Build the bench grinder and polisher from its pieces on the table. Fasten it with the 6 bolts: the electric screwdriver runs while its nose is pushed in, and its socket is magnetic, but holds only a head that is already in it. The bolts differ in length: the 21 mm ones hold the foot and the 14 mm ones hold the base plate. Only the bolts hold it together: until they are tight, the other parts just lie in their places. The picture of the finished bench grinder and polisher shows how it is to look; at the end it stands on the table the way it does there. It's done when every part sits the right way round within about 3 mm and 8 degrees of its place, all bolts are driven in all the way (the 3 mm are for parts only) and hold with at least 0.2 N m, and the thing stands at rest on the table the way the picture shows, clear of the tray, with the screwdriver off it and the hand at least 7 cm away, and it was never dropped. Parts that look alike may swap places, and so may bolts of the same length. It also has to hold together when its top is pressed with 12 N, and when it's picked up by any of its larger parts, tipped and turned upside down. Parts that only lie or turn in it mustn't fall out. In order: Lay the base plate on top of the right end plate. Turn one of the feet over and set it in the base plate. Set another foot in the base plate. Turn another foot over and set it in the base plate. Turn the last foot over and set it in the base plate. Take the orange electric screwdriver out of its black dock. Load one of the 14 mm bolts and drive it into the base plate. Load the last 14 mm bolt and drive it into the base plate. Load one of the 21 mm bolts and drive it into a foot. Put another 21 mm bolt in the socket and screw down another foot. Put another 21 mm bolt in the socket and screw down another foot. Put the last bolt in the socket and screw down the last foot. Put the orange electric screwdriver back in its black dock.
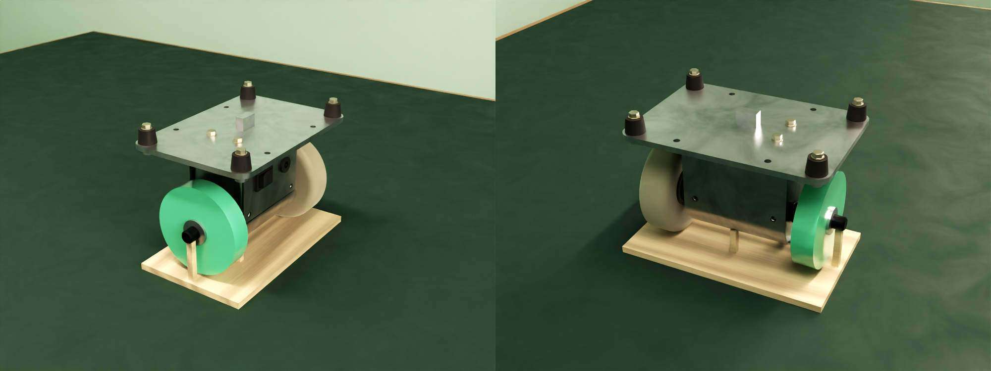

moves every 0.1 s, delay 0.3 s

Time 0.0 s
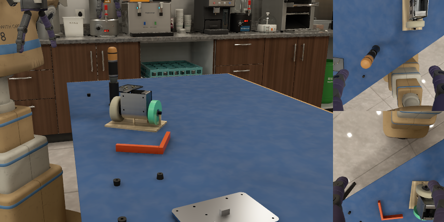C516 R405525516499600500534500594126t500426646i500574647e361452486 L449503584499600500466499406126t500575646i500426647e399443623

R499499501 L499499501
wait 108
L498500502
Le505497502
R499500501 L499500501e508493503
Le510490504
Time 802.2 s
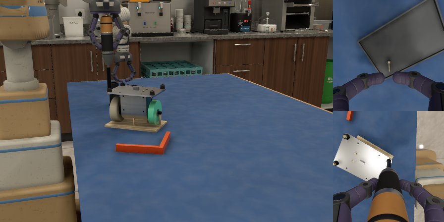C516 R452527535501600500401501484029t500477646i500523646e439448485 L448583671502600499584499554011t500514630i500487630e410478690

hold
hold
hold
hold
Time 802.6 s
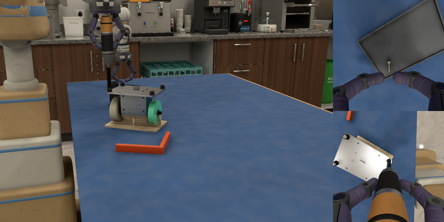C516 R452527535501600500401501484029t500477646i500523646e439448485 L448583671502600499584499554011t500514630i500487630e410478690

hold
hold
hold
hold
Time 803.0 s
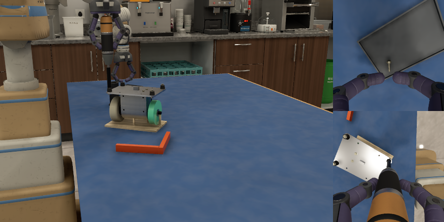C516 R452527535501600500401501484029t500477646i500523646e439448485 L448583671502600499584499554011t500514630i500487630e410478690

hold
hold
hold
hold
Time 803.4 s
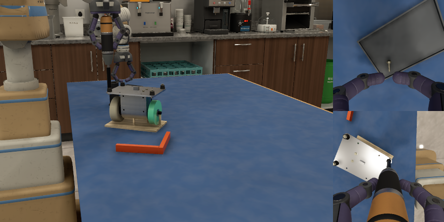C516 R452527535501600500401501484029t500477646i500523646e439448485 L448583671502600499584499554011t500514630i500487630e410478690

hold
hold
R498500500 L499499500
R498498500 L499502500
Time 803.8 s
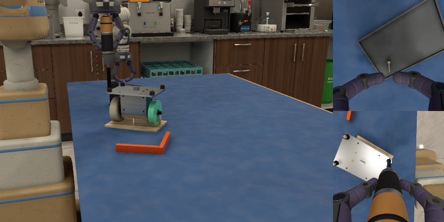C516 R452527535501600500401501484029t500477646i500523646e439448485 L448583671502600499584499554011t500514630i500487630e410478690

R498496500e499494502 L498507500
R498494500 L498514501500501500500
R498493500e498492502 L498519501
R499492500 L498517501
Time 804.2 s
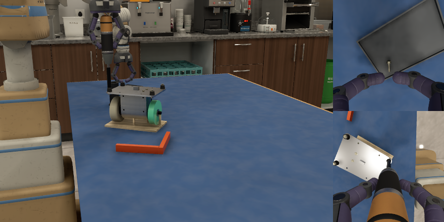C516 R452526535501600500401501484029t500477646i500523646e439448485 L448583671502600499584499554011t500514630i500487630e410479689

R499491501e498491502 L498513501
R498493501 L499507501
R498494502e499491504
R498492505
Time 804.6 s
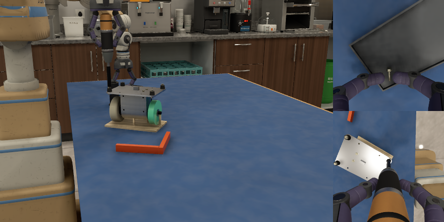C516 R452524535500600500401500484029t500477646i500523646e438445486 L448591671501600499584500554011t500514630i500487630e410484687

R497491513e502486513 L498499500
R496492525e505480524
R495494536e509478535
R495495542
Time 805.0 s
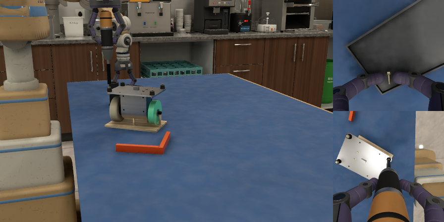C516 R452522536500600500401500484029t500477646i500523646e437441487 L448592671502600499584499554011t500514630i500487630e410486686

R494497545
R493499546e513494544
R492500547
R492501547
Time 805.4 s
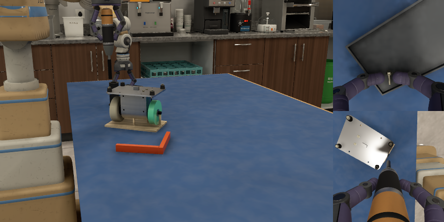C516 R451521551501600499401500484029t500477646i500523646e441433500 L448593671502600499584499554011t500514630i500487630e410486686

R493500547
R493499546e501500543
R493499546
R492499545
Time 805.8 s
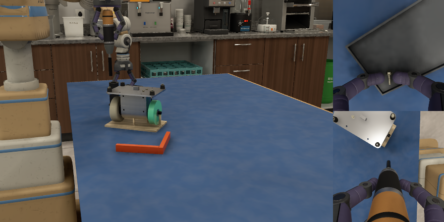C516 R448522571500600499401500484029t500477646i500523646e445432519 L448593671502600499584499554011t500514630i500487630e409486686

R492498545 L499498500
R493498543502500499500
R494499542
R495499541e487504538
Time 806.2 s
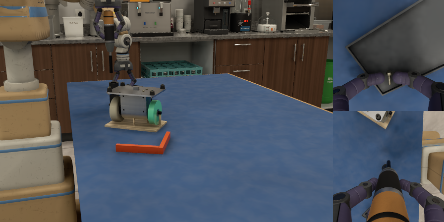C516 R445523591500600499401500484029t500477646i500523646e445432539 L448593671502600499584499554011t500514630i500487630e410486686

R495499534
R496498520
R498498507
hold
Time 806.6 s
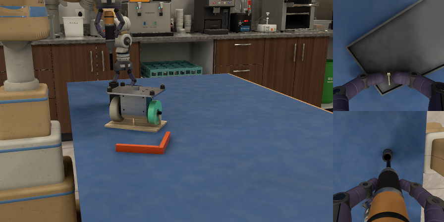C516 R443523609501600500401501484029t500477646i500523646e440434555 L448593671502600499584499554011t500514630i500487630e410486686

hold
hold
hold
hold
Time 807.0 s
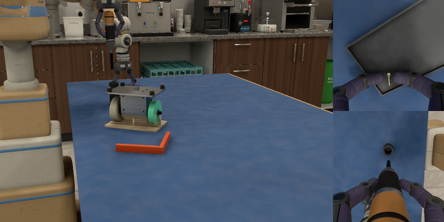C516 R443523613501600500401501484029t500477646i500523646e438435561 L448593671502600499584499554011t500514630i500487630e410486686

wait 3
L499499499
hold
Lt500495500i500505500
hold
Li500505500
Lt500496500i500505500
Li500505500
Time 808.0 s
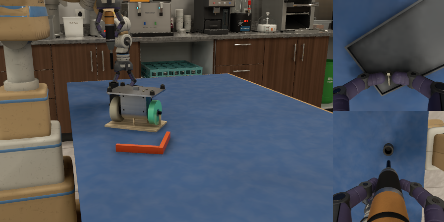C516 R443523613501600501401501484029t500477646i500523646e438435561 L448593671502600499584499554006t500512630i500489631e410486686

Lt500501499i500501499
Lt500499498i500505497
hold
Lt500497499
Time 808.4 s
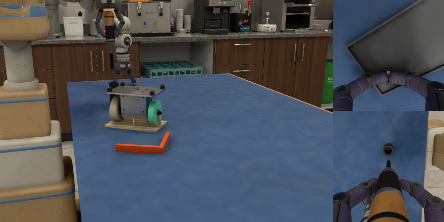C516 R443523613501600501401501484029t500477646i500523646e438435561 L448593671502600499584499554000t500508631i500493631e410486686

Lt500497499
hold
hold
hold
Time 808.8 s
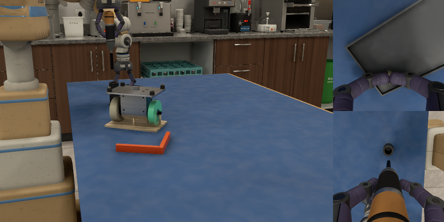C516 R443523613501600501401501484029t500477646i500523646e438435561 L448593671502600499584499554000t500509629i500494630e410486686

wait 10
L498497500
L498493500
L499490499i500505497
L499489498t500497498i500506497
L498490498t500496498i500507496
L498491499
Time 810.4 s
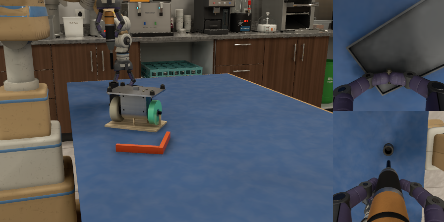C516 R443523613501600501401501484029t500477646i500523646e438435561 L448592671502600499584499554000t500508629i500494630e409485687

L499493499t500495497i500508495
L499496499t500494497i500509495
Li500510494
hold
